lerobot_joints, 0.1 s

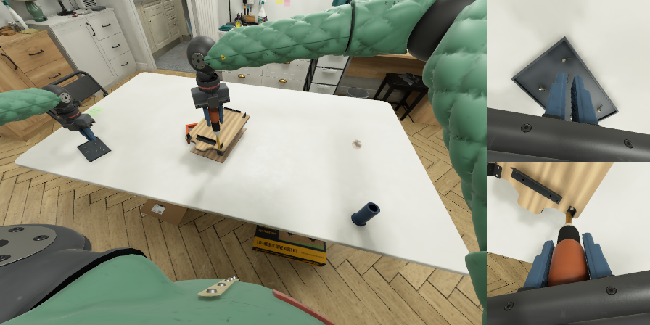R joints 105 4 -101 100 -77 79 59, 614 250 223, -1 -3 -100, 55 -83 1, 35. L joints 43 91 -60 85 93 -73 8, 575 882 39, 0 0 -100, 26 -97 0, 9. Torso joints 610. Camera 137 28 605, 63 15 -76, 24 -97 0
{"right_j1.pos": 104.7, "right_j2.pos": 4.1, "right_j3.pos": -100.7, "right_j4.pos": 99.8, "right_j5.pos": -76.8, "right_j6.pos": 79.4, "right_j7.pos": 59.5, "right_grip.pos": 31, "left_j1.pos": 43.5, "left_j2.pos": 91.4, "left_j3.pos": -60.3, "left_j4.pos": 84.7, "left_j5.pos": 92.7, "left_j6.pos": -72.9, "left_j7.pos": 8.2, "left_grip.pos": 8, "t1.pos": 610.0}

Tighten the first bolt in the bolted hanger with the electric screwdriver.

{"right_j1.pos": 104.7, "right_j2.pos": 4.0, "right_j3.pos": -100.6, "right_j4.pos": 99.6, "right_j5.pos": -76.5, "right_j6.pos": 79.6, "right_j7.pos": 59.3, "right_grip.pos": 0, "left_j1.pos": 43.5, "left_j2.pos": 91.4, "left_j3.pos": -60.3, "left_j4.pos": 84.7, "left_j5.pos": 92.7, "left_j6.pos": -72.9, "left_j7.pos": 8.2, "left_grip.pos": 8, "t1.pos": 610.1}
